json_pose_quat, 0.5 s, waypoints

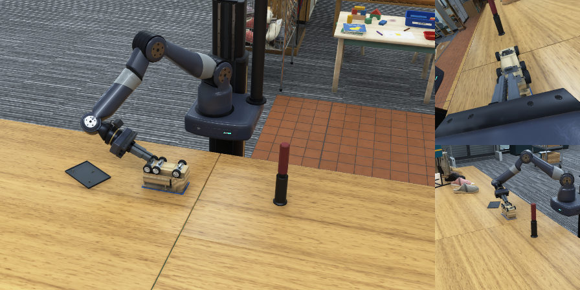R 553 -99 101, 0 90 -44, 100 0 0, 6. Base. Camera 2003 548 1120, -82 -23 -53, -27 96 1
{"arm": {"position": [0.553, -0.099, 0.101], "rotation": [0.376, -0.600, -0.599, -0.373], "gripper": 0.006}, "base": [0.000, 0.000, 0.000]}

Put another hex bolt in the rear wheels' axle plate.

{"arm": {"position": [0.553, -0.099, 0.099], "gripper": 0.000}}
